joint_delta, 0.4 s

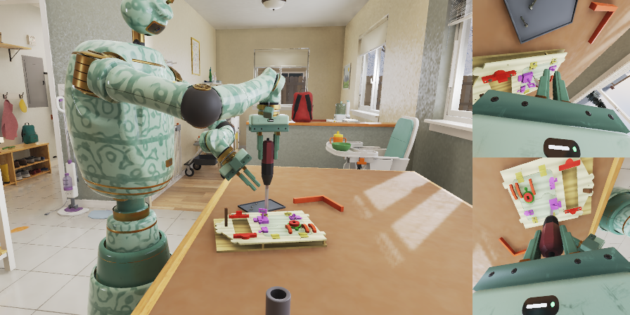R joints 81 21 -72 92 121 -128 7, 493 -77 228, 0 0 -100, -96 -26 0, 34. L joints 54 19 -88 113 35 -106 51, 450 3 107, 72 -11 -69, 68 33 66, 8. Torso joints 338. Base. Camera 536 -992 410, -15 97 -20, 99 15 0

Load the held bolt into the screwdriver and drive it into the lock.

R501500500501502499501490 L388484700494630427748501
